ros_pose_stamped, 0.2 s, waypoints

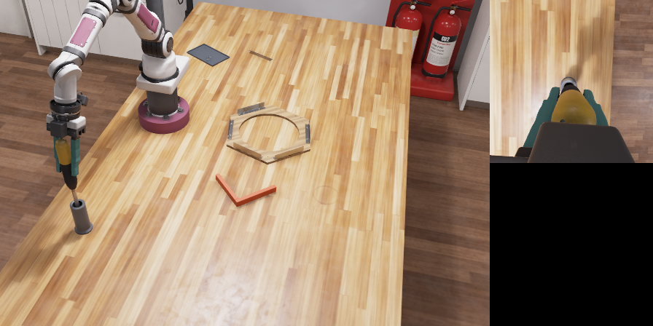R -37 -522 219, -3 -29 -96, -100 6 1, 31. Camera 603 -1361 1107, -17 73 -66, 97 25 2
pose: {position: {x: -0.0367, y: -0.5220, z: 0.2185}, orientation: {x: 0.677, y: -0.721, z: 0.097, w: 0.110}}
gripper: {position: 0.0306}

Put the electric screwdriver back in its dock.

pose: {position: {x: -0.0367, y: -0.5220, z: 0.1875}, orientation: {x: 0.677, y: -0.721, z: 0.097, w: 0.110}}
gripper: {position: 0.0000}
